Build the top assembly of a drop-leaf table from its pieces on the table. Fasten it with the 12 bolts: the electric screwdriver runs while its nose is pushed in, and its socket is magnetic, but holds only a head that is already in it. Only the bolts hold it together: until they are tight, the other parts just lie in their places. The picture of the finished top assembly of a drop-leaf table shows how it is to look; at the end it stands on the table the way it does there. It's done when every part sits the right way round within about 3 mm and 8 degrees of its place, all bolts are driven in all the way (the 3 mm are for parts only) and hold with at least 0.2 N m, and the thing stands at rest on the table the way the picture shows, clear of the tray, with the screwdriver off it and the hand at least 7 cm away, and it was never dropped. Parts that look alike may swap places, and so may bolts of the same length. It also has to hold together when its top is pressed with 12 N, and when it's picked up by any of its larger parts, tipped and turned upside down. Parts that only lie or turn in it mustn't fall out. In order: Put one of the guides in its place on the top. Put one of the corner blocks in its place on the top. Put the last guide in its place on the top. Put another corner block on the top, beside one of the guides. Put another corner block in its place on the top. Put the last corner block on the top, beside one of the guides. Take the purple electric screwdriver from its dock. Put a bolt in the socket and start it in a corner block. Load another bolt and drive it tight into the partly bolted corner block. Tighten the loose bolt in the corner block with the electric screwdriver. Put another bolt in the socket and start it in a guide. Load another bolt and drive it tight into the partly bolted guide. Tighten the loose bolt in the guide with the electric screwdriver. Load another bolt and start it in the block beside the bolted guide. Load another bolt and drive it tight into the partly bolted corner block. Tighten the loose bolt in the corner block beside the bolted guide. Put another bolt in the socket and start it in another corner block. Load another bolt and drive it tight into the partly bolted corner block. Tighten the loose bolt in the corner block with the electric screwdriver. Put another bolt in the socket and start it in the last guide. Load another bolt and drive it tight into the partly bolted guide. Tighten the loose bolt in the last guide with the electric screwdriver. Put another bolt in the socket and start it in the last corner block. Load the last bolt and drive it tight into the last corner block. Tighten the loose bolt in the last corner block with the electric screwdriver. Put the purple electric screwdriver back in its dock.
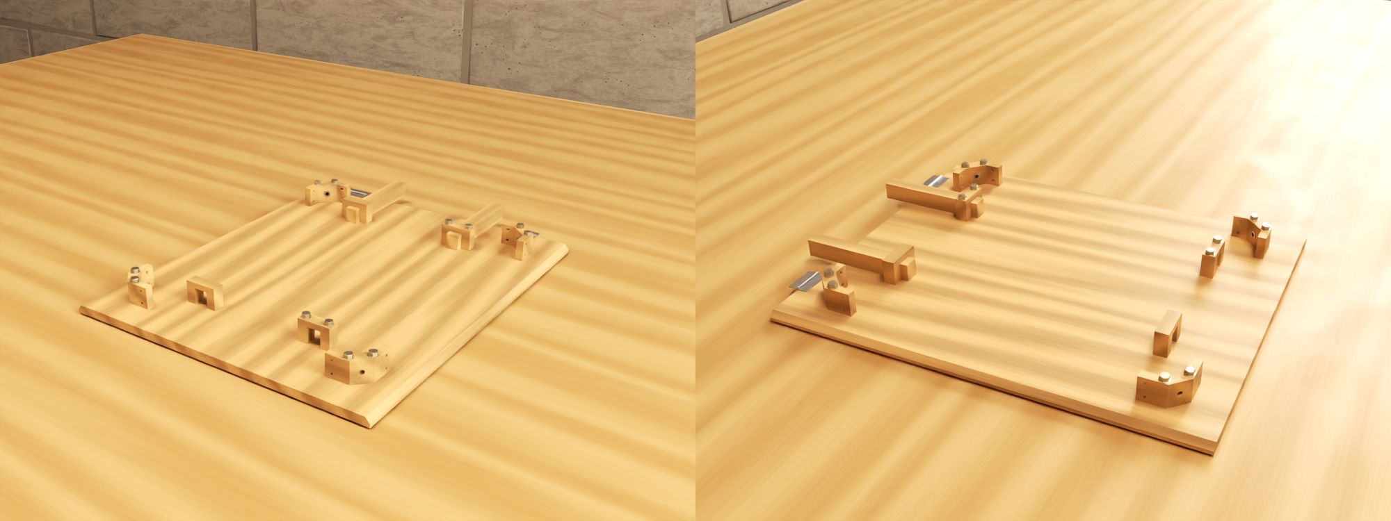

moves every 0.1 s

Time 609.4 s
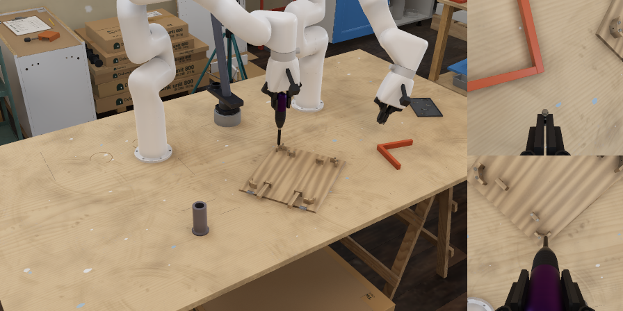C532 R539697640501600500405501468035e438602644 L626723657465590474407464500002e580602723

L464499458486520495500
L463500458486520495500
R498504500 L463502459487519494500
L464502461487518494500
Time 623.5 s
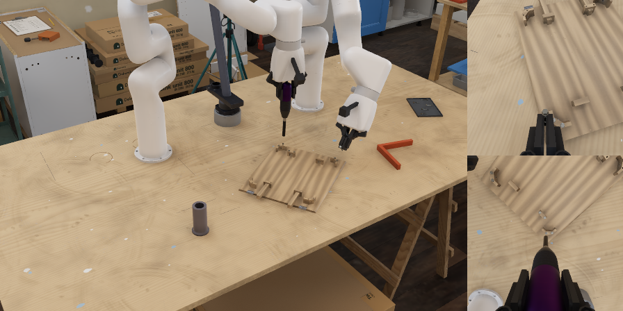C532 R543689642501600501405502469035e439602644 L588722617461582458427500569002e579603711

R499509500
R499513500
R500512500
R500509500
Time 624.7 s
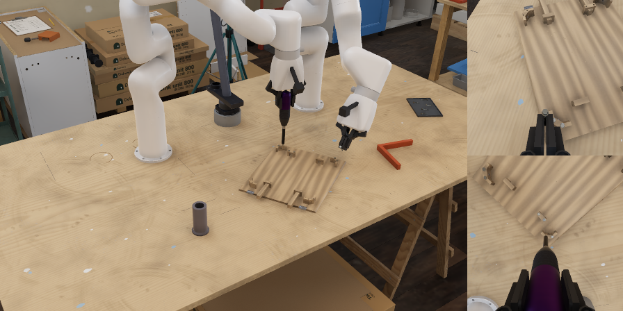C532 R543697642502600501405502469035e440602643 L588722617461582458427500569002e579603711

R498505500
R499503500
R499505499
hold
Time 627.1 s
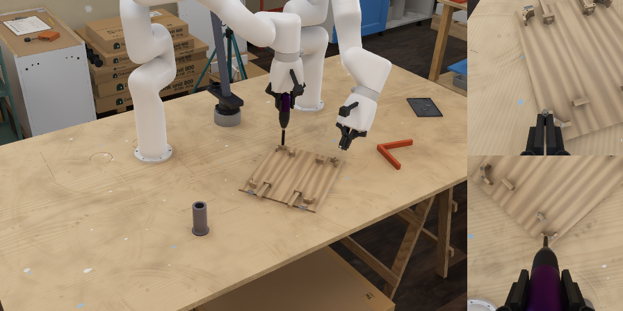C532 R543699642502600501405502469035e441602643 L588722617461582458427500569002e579603711

R499505500
hold
hold
R498505500
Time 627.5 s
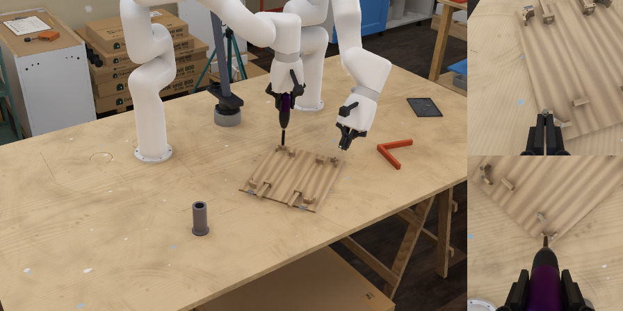C532 R543699642501600501405502469035e441602643 L588722617461582458427500569002e579603711

hold
hold
hold
hold
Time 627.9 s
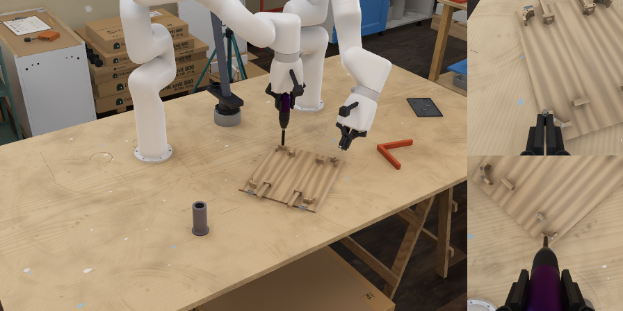C532 R543699642502600501405502469035e441602643 L588722617461582458427500569002e579603711

hold
hold
hold
hold
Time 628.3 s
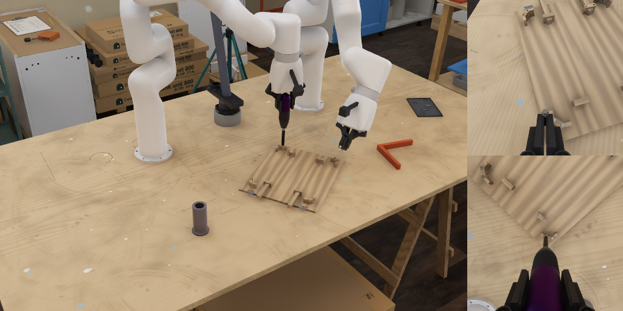C532 R543699642502600501405502468035e441602643 L588722617461582458427500569002e579603711

hold
hold
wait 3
R499502500
R500499500
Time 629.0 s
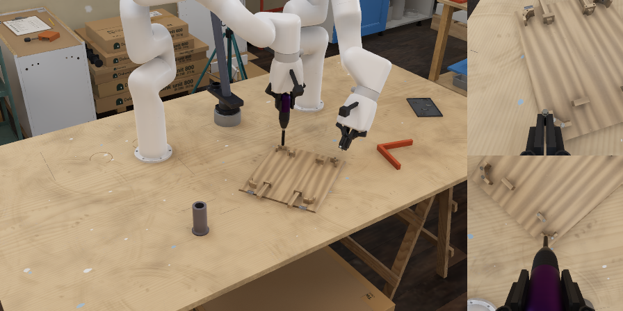C532 R543699642502600501405502469035e441602643 L588722617461582458427500569002e579603711

R500499500
R500500500
hold
hold
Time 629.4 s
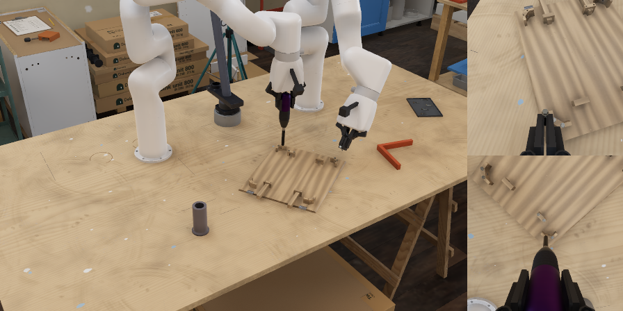C532 R543698642501600501405501469035e441602643 L588722617461582458427500569002e579603711

hold
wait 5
R499500499501500499500
R496501495504500497500
R492502490507500494500
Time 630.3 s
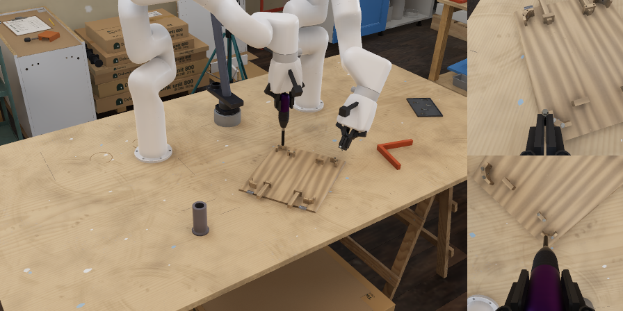C532 R542698640504600505405506469035e439602644 L588722617461582458427500569002e579603711

R488503486510500491500
R485504485511500490500
R484505484511500489500
R485506485510500490500
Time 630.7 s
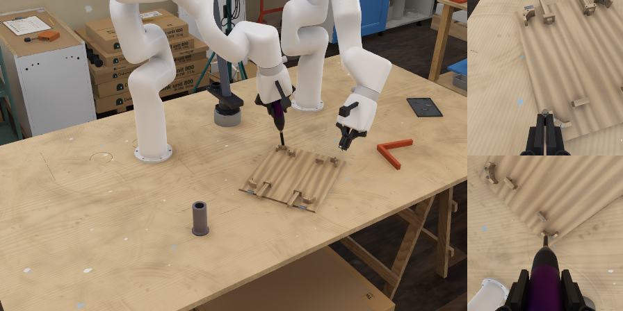C532 R535699634521595522408527471035e429602647 L588722617461582458427500569002e579603711

R486506486509501492500
R489506488507501494500
R493504492503500497500
R497501496500499500500
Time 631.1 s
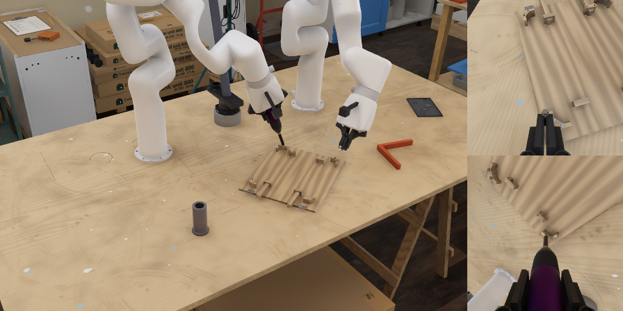C532 R532701630530590532411539475035e425603647 L588722617461582458427500569002e579603711

R498498498
R499497499
R501495501
R502495500
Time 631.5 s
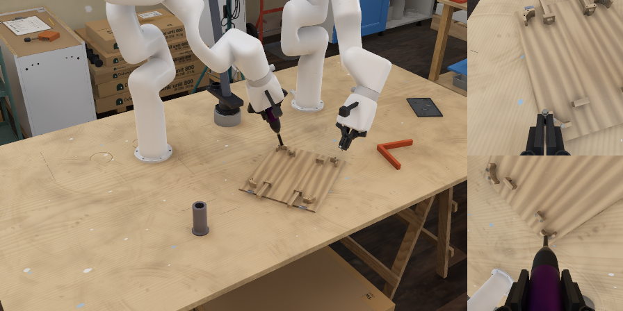C532 R531700630528591530411537474035e424603647 L588722617461582458427500569002e579603711

R501496500
R500498500
hold
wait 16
R500495499
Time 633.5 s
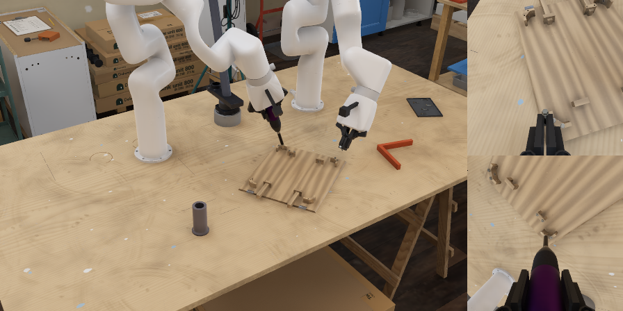C532 R532700630529591530411537474035e424603647 L588722617461582458427500569002e579603711

R500488499
R508481492501500498500
R517477484502500498500
R527478473503501497500
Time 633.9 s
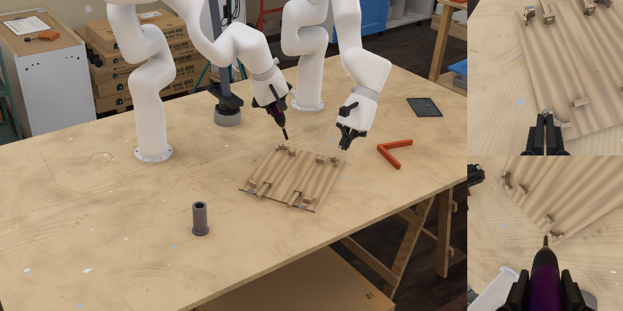C532 R536692625530590532411539475035e425603647 L588722617461582458427500568002e579603711

R533479465504500496500
R535485462504500496500
R537486460504500496500
R539488462504500496500
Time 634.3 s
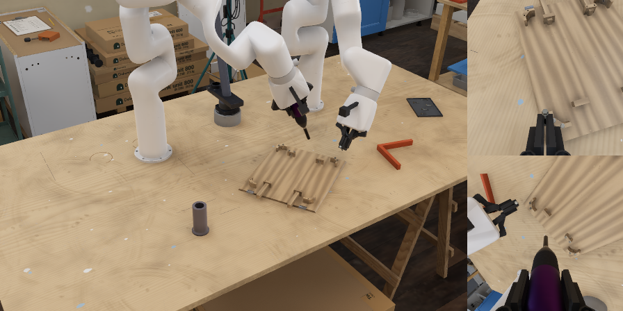C532 R551686610535586537414545477035e438602638 L588722617461582458427500568002e579603711

R539489462505500495500
R536490465504500495500
R533491470503500496500
R524497481502501497500
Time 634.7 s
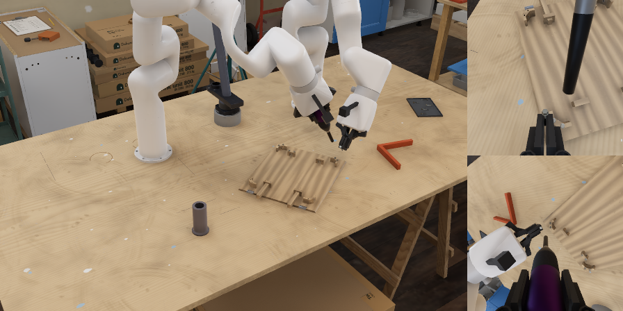C532 R565683596539582541416550479035e453605628 L588722617461582458427500568002e579603711

R516504492
R508506499501500499500
R504502502
hold
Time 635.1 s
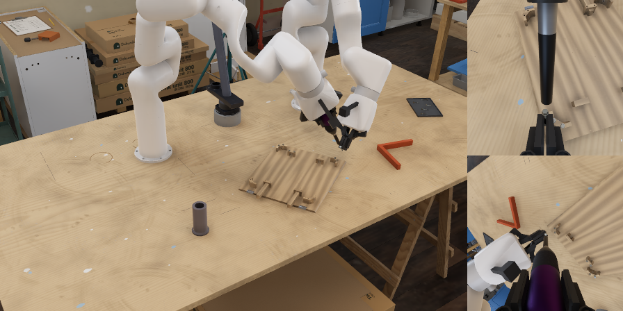C532 R568685595540582542417551480035e457607625 L588722617461582458427500569002e579603711

hold
hold
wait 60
L499497499
L497495498
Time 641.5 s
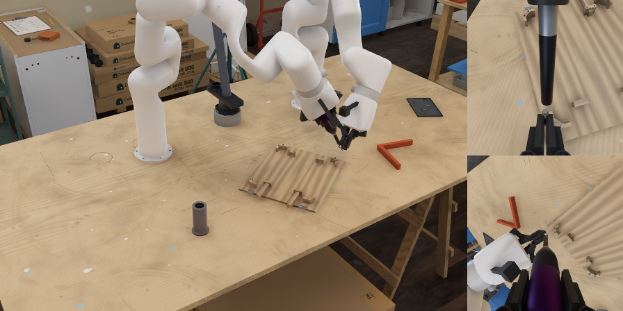C532 R568685595540582542417551480035e457607625 L588721616461582458427500568002e579603711

L497494497
L497496497
L499495498
L498496499
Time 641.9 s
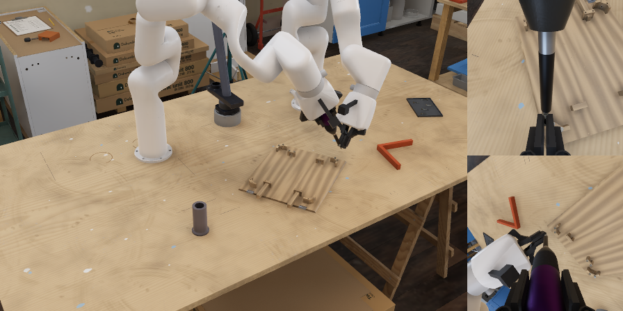C532 R568685595540582542417551480035e457607625 L587719615461582458427500568002e578603712

hold
L499499500
L499498500
hold
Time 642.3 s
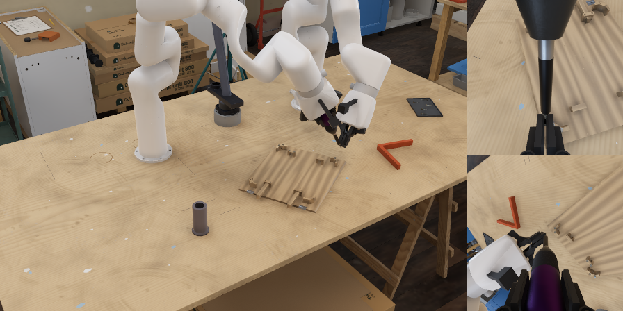C532 R568685595540582542417551480035e457607625 L586718615461582458427500568002e578603713

L499499500
L499499499
L499498499
L499498499
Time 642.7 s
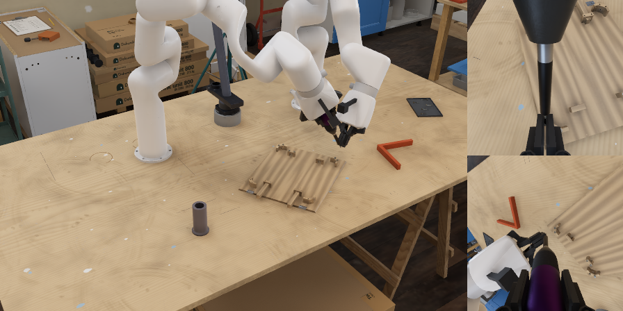C532 R568685595540582542417551480035e457607625 L586718615461582458427500568002e577603713

L500498499
L500498499
L500498499
hold
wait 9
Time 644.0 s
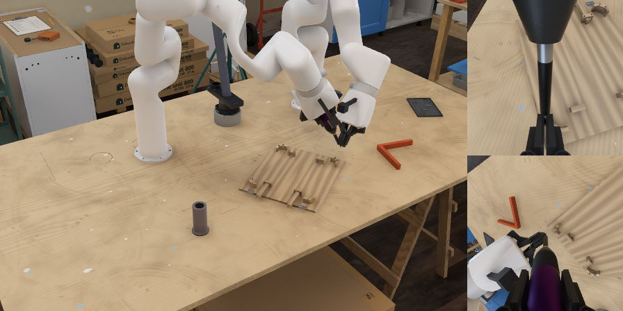C532 R567685595540581542417551480035e457607625 L586718615461582459427500569002e577603714

hold
hold
R501500501497494497500
R501500501494488494500
R500500501492483491500
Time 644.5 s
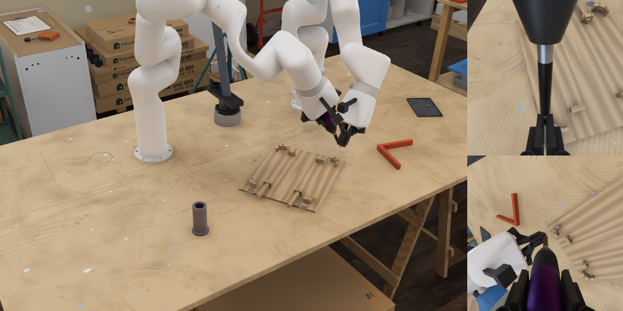C532 R568684595540582542422554468035e457607625 L586718615461582459427500568002e577603714

R500501500491480489500
R500500500491478489500
R501500500490478489500
R500500501490478489500 L500499500
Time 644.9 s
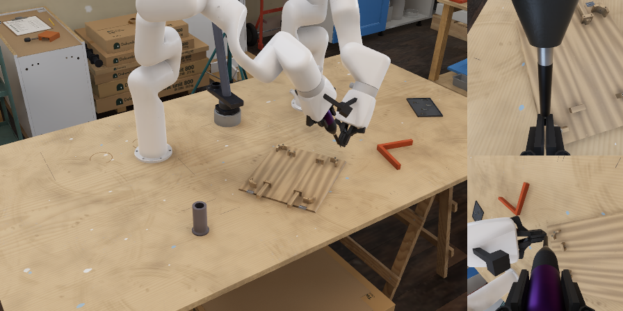C532 R568685595540581542446558439035e457607625 L586717615461582458427500568002e577603714

R500500500490478489500
R500500500490478489500
R500500500490478489500
R500500500491479489500
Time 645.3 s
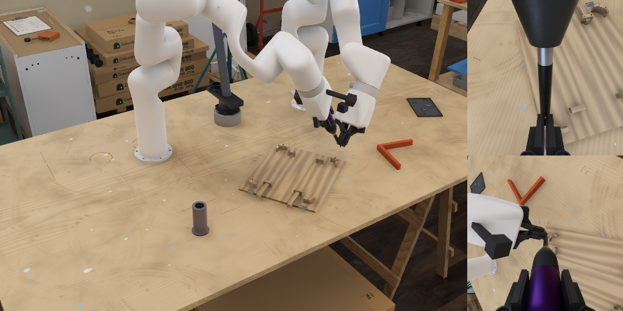C532 R568685595539582543478553418035e457607624 L586717615461582458427500569002e577603714

R500500500491480489500
R500500500492482491500
R500500501493485492500
R500500500497494497500
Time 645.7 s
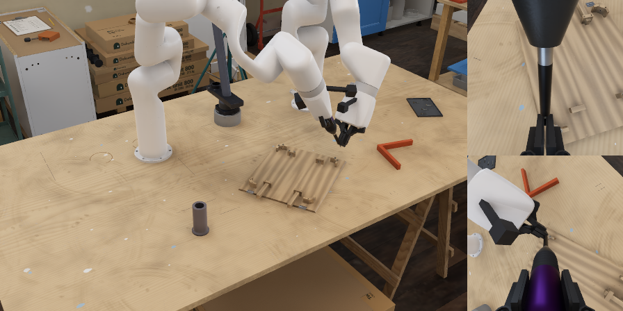C532 R567685595539581543505545411035e456607624 L586717615461582458427500568002e577603714

R500500500502504502500
R501500500503506504500
hold
hold
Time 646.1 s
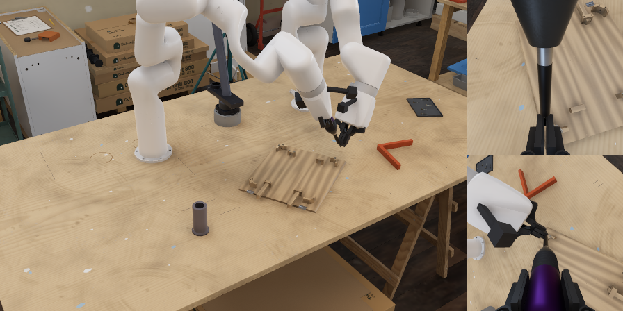C532 R568685595539582543498547412035e457607624 L586717615461582459427500569002e577603714

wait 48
L500500500500500500514
L500500500500500500506
hold
R500499500
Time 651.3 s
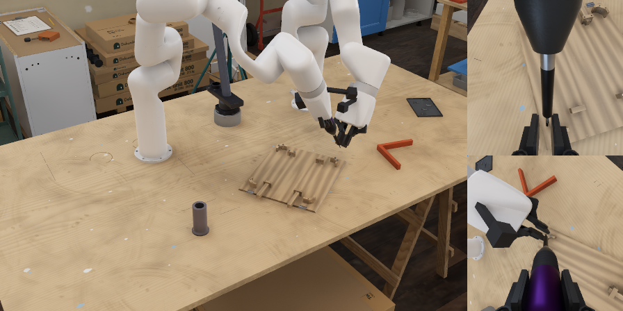C532 R568685596538582543498547412035e457607624 L586717615461582458427500569012e577603714

R500497499
hold
R499496498 L501498502
R497492496 L504492504
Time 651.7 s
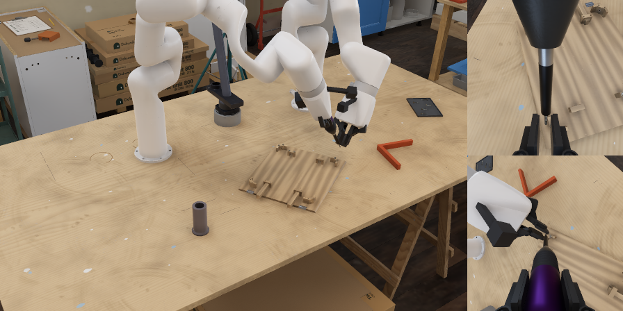C532 R567684595538582543498547412035e457607624 L586717615461582459427500569012e577603714

R494489490498501501500 L511489511502497501500
R491489483495501505500 L519491523505493503500
R490494478491500508500 L527497534509488505500
R492499476489500510500 L533502538511485507500
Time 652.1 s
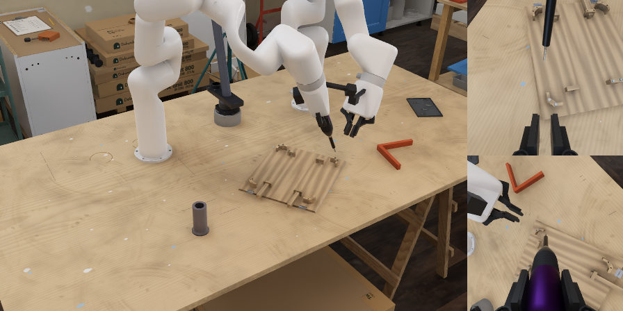C532 R564681588532588535494538408035e456607624 L595714625462584461420491559012e576602722

R494503476488500511500 L536506543513483507497
R495503476487500512500 L537506545514482507500
R495502476486499512500 L535505543514482507500
R494504474486500512500 L537504544514481506500
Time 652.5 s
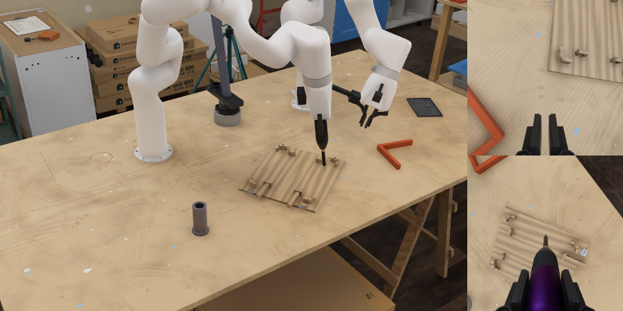C532 R561683578515597517489519402035e460609622 L610716643463587467409474532008e575602727

R495506476487500511500 L534503542513482505500
R495510477488500511500 L536502543514481505500
R497513483490500509500 L536501543514481505500
R497513489494500505500 L537499541513481504500
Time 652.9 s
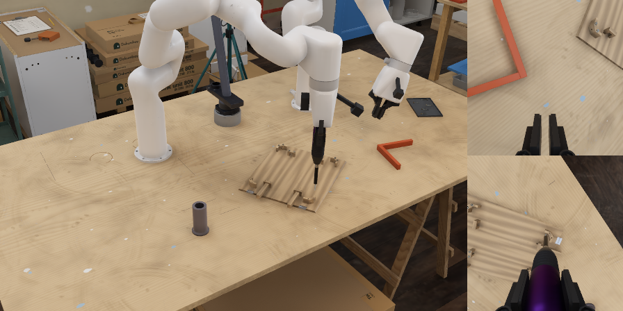C532 R559688569501600502487502401035e466612620 L625717661465590474407464501008e575602729

R500508496 L538500542513481504500
L537500542513481504500
R500501500500500501500 L537500544513480503500
L537499543513480503500
